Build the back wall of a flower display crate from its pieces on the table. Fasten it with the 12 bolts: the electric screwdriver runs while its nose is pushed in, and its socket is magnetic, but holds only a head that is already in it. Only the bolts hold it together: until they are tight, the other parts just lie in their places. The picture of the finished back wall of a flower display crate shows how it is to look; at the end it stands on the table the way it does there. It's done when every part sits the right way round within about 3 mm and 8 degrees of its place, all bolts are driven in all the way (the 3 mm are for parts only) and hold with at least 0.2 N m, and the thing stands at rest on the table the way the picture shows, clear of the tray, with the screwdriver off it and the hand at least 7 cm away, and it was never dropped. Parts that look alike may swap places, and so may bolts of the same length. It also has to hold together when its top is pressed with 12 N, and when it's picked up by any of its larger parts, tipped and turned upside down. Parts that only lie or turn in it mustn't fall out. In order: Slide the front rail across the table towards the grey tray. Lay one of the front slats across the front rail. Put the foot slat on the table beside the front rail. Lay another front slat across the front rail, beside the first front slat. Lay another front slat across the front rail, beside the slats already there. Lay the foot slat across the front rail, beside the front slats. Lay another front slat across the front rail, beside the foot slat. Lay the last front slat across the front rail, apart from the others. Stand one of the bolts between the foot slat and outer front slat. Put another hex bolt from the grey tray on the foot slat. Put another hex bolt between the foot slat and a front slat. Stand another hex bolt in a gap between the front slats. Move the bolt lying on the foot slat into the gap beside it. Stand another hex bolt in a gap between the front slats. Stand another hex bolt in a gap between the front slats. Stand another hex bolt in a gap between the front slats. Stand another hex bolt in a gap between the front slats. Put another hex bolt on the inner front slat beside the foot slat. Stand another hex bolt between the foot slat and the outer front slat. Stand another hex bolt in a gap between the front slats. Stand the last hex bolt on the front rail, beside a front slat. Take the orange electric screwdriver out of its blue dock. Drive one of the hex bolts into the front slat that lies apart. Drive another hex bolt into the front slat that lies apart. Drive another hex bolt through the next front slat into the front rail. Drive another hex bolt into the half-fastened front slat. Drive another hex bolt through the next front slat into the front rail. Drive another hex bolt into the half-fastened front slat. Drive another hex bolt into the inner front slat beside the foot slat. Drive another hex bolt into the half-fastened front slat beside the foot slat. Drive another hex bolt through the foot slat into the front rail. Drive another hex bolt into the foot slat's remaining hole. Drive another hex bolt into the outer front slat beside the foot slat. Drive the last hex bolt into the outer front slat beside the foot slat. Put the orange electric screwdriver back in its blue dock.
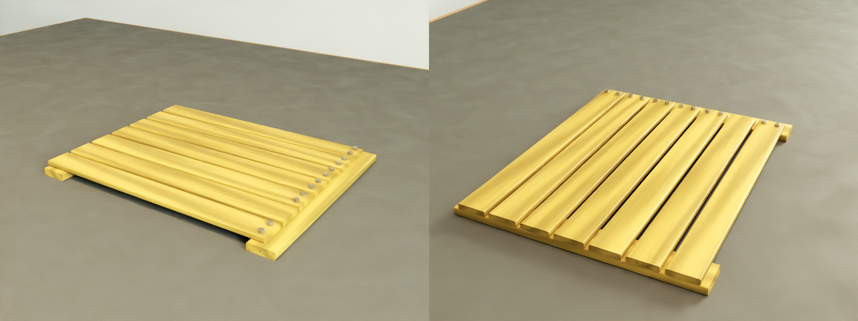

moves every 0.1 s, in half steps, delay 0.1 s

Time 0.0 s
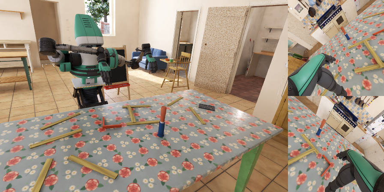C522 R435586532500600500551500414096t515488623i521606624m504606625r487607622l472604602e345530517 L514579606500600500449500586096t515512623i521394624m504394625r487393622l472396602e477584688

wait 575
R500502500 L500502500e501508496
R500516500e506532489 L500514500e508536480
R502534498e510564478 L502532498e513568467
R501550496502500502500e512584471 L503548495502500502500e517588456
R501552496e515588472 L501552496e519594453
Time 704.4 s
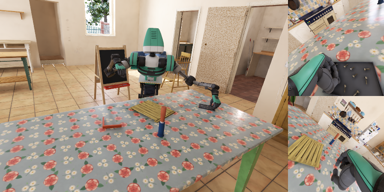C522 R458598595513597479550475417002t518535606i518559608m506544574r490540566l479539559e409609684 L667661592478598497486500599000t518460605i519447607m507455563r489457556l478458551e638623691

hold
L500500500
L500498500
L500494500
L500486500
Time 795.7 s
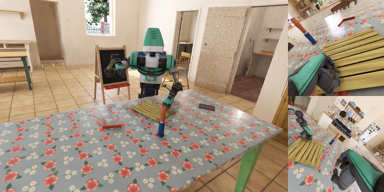C522 R458598595513597479551475417002t518535606i518559608m506544574r490540566l479539559e409609684 L550656569480597511547500588002t517465607i518441608m506457574r490459566l479461560e597634660

L500508500
L500504502
Li500499500
hold
hold
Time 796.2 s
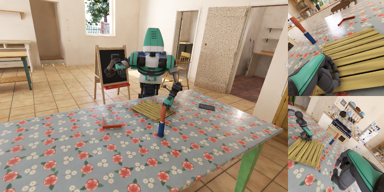C522 R458598595513597479551475417002t518535606i518559608m506544574r490540566l479539559e409609684 L550657569480597511547500588001t517465607i519442608m507457574r490459566l478461560e597634661

hold
hold
hold
hold
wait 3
L500500500t501498499i500502500m500500499r500500499l501500499
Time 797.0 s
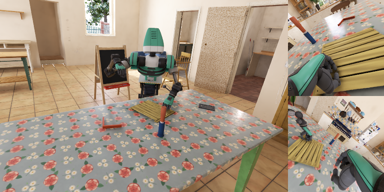C522 R458598595513597479551475417002t518535606i518559608m506544574r490540566l479539559e409609684 L550657569480597511547500588001t517465607i519441607m506457574r490459566l478461560e597634661

Lt501495498i500504499m500500497r500500497l501500497
Lt501494497i501505498m500500497
L500500500t500497499i500502499m500500497r500500497l501500497
Lt500497499i500503499m500500497r500500497l501499497
Lt500499500i500501500m500500497
L500500500t500497499i500503499m500500497r500500497l500500498
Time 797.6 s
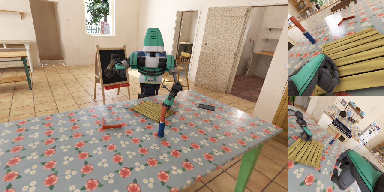C522 R458598595513597479551475417002t518535606i518559608m506544574r490540566l479539559e409609684 L550657569480597511547500588000t518460604i519446606m507457570r490459562l479461556e597634661

Lt500497499i500503499m500500497r500499497l500500498
L498502500t500496499m500500497l500500498
Lm500500497r500499497l500499498
Li501503499
Lt501496498m500499498r500499498l500499499
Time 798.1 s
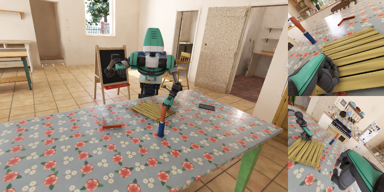C522 R458598595513597479551475417002t518535606i518559608m506544574r490540566l479539559e409609684 L550657569480597511547500588000t518459605i519448606m507457565r490458558l478460552e596634661

Ll500499499
Li500503499r500499499l500499499
Lm500499499
Ll500499500
hold
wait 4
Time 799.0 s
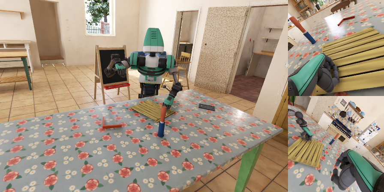C522 R458598595513597479551475417002t518535606i518559608m506544574r490540566l479539559e409609684 L550657569480597511547500588000t518459605i519448606m507455562r490457556l478458551e596634661

L500500502t500498499i500501500m500501502r500500502l501501501
Lt500502500i499497501m499502507r500503503l501502504
L502492500t500506501i499493502r500502505l500501505
L502484500t500507502i499493502m499500509r500502508l500502507
L505476497497502496500i499495501
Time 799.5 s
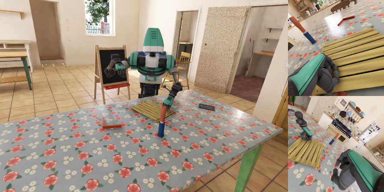C522 R458598595513597479551475417002t518535606i518559608m506544574r490540566l479539559e409609684 L550657569480597511547500588000t518460605i519445607m506457568r490459559l479460554e597634661

L511472496494506493500t500502501r500500505
L519472492492510489500
L526474488489516486500
L532476485488518482500i500501500
L537480482486520481500
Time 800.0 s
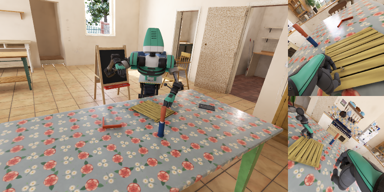C522 R458598595513597479551475417002t518535606i518559608m506544574r490540566l479539559e409609684 L553651567487599507552501586002t518465607i518440608m506456574r490460566l479461559e599631658

L536486484486520482500
L530490488488518484500
L521492492492512489500
L513494495494506493500
L508496498497504496500
